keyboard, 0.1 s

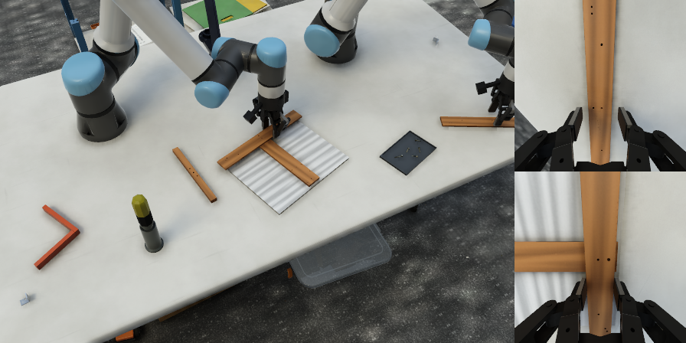R 31 1034 987, 0 100 0, -68 0 73, 38. L 714 1031 1037, -1 100 0, 4 0 100, 52. Camera 1073, -1 78 62, 100 1 0

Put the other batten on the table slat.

R> x10
